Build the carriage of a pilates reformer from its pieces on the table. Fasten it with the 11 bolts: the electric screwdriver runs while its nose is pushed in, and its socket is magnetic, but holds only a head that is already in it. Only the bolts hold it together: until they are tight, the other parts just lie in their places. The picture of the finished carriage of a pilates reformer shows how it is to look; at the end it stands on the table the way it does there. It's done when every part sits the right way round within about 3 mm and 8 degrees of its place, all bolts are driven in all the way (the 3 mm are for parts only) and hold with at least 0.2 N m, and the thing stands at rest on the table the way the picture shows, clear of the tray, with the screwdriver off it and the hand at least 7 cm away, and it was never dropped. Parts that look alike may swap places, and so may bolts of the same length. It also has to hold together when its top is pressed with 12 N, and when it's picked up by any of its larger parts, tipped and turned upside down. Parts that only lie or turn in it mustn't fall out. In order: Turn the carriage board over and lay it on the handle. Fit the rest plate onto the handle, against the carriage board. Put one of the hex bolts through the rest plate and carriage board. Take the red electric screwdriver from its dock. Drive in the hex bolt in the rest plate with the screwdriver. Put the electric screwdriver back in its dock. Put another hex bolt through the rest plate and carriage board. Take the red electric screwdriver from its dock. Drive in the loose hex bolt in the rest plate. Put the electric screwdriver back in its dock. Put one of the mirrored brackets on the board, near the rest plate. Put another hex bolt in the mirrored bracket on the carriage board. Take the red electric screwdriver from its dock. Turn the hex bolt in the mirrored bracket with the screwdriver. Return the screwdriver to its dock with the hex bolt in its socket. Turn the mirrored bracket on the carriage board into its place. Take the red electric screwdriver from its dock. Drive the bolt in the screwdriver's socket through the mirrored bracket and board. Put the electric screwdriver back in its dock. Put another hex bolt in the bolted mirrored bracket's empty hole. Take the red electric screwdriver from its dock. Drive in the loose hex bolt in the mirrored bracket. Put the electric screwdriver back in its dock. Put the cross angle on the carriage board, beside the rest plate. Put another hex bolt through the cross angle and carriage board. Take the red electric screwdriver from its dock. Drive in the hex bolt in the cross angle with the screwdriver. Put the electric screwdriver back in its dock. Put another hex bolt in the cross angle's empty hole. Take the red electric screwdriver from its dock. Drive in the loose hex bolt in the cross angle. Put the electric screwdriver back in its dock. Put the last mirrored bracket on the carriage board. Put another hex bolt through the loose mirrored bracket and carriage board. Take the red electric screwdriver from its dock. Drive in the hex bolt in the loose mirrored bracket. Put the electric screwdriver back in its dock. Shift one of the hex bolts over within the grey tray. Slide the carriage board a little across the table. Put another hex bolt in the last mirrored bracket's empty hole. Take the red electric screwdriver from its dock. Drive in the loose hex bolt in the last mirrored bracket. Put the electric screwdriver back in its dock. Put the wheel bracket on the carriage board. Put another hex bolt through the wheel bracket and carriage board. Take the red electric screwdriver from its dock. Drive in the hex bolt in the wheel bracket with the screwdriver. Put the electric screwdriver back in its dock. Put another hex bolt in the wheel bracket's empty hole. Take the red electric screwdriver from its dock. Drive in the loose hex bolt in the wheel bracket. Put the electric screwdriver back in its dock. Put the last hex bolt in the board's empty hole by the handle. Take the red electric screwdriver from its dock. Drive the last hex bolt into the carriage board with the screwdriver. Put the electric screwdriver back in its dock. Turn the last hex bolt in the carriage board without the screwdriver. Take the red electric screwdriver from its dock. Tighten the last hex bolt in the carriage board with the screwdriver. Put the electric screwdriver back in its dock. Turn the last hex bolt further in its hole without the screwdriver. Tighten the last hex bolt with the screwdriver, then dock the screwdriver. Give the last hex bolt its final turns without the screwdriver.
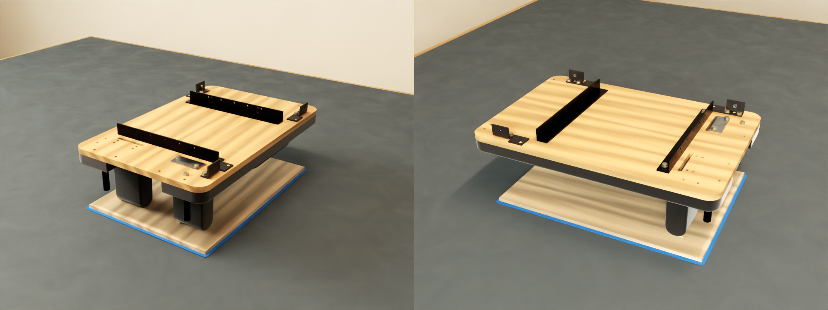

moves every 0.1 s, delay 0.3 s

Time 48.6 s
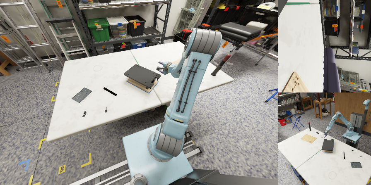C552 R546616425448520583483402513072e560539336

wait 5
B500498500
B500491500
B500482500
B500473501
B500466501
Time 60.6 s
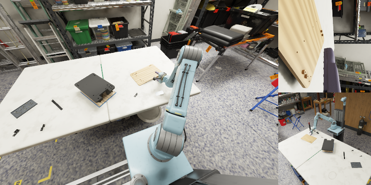C552 R544646429449519584484402513072e564562355

R500501500
R500502500
R499502500
R500500500
hold
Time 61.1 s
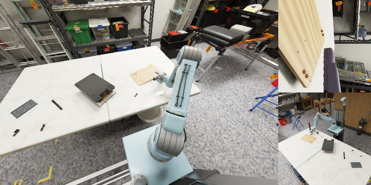C552 R544647429449519584484402513072e564562355

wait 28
R499500500
R499500501
R498500502
R498501503
R498501503
R498500503
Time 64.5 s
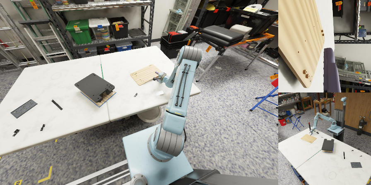C552 R544647429449520584483402513072e564562355

R500500500
hold
hold
hold
hold
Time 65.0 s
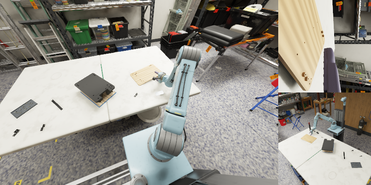C552 R543647430449520584483402513072e563562355

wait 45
R499501501
R499501502
R498501503
R497500505
R496501505
R496501505
R497501505
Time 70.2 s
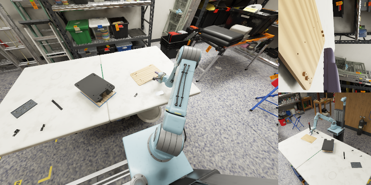C552 R543647431449520584483402513071e563562356

R496501505
R497501505
R497501505
R497501504501500501500
hold
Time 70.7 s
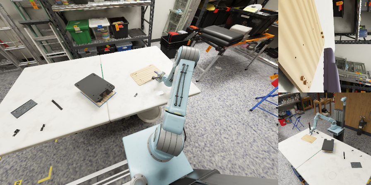C552 R542647433450520584483402513071e562563357

hold
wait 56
R499501501500500501497
R499500500499500500500
R499499500499500500487
R500500500498500500500
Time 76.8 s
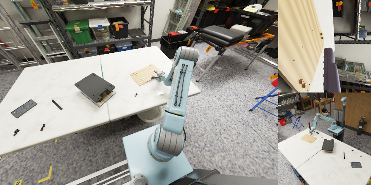C552 R541647434449520584483402513071e561563357

R501500501497500499476
R501499501497501499500
R501499501497501499483
R501500501496500498500
R500500502496500498490
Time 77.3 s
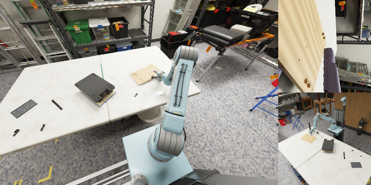C552 R541647434450523583482403516054e560562356

R500500502496500499500
R500500502497500499490
R501500502497500499500
R500500501497500499495
R500501500497500499500
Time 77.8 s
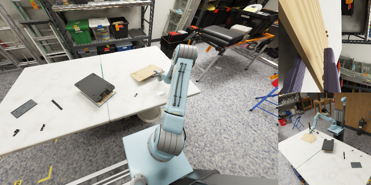C552 R541647435451530582480405523025e558560356

R500500500498500499491
hold
R500499500499500500500
R500500500
hold
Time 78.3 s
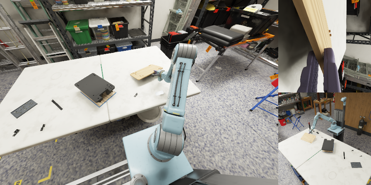C552 R541647435452535580478407528007e557559355

hold
hold
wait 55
R500498499498500499500
R500496499496500498500
R500494498495500498500
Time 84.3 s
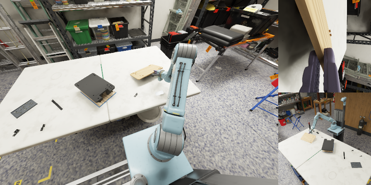C552 R541647435452536580478407529007e556559355

R501493498494500497500
R502491497492500496500
R502488497490500496500
R501487497489500495500
R501486497488500494500
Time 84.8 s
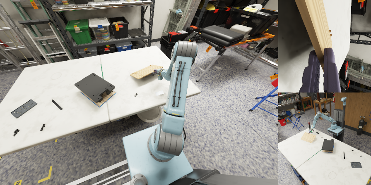C552 R541645435453543577475410535007e554555353

R501485497487500493500
R501484498487500493500
R501483497487500492500
R502483496487500491500
R503484496486500491500
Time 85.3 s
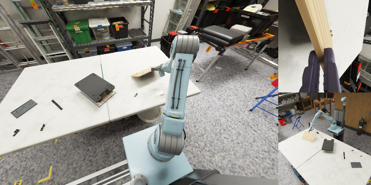C552 R542637434458562566466422552007e549546347

R503485497486500491500
R504487498487500491500
R504488497487500491500
R502489497488500492500
R502491497489501492500
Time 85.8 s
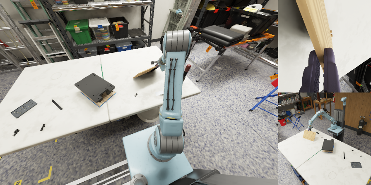C552 R543629432469581549456442568007e537541343

R501493498490500493500
R501494498491500494500
R502496497492500495500
R501497498494500496500
R501498499496500497500
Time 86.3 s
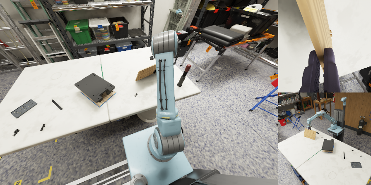C552 R544623431481594530450465579007e528544345

R500499499497500498500
hold
hold
hold
hold
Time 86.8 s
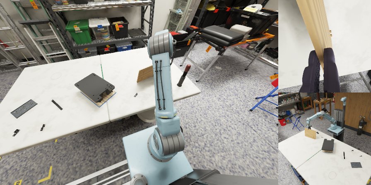C552 R544621430487597521449475582007e525546347

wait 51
R500501500499499499514
R500501500499499499505
hold
hold
hold
R499500501
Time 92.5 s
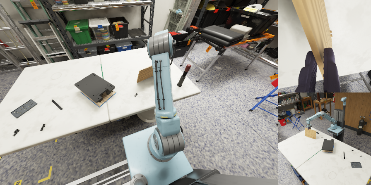C552 R544621430488597520448476582013e525546347

R498500502
hold
R499500502
R496501500501500501500
R493503497
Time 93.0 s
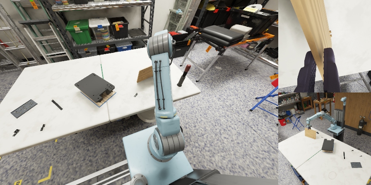C552 R544621431488597520448477582012e524546347

R490505495
R489506495500501501500
R490506496
R490506496501501501500
R490506496
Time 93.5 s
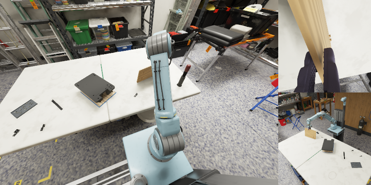C552 R540623430487597521448476582012e523546347

R491505496
R494504498
R496503499500500501488
R498502499
R501501498
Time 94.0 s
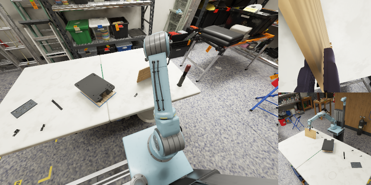C552 R535626428486597522449474582012e520544345

R501500498
R502500498
hold
hold
R501500499
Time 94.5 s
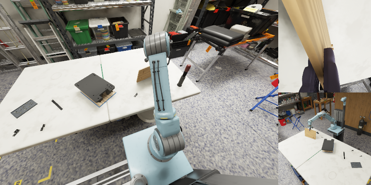C552 R535627427485596523450473582007e520544345

hold
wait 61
R500499500499500499500
R500497500
R500494499498500498500
R499490499497500498500
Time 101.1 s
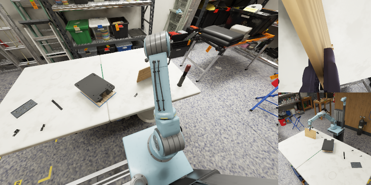C552 R535627426485596523449473582007e521544344

R497487497496499498500
R496485494496496497500
R493482492496492497500
R490481491495489496500
R487480489495487496500
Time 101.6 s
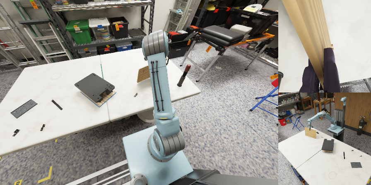C552 R535623425489598516447480583007e519544344

R483478486495484496500
R482477485496480496500
R480478485497478496500
R478478484498476496500
R477477482498475496500
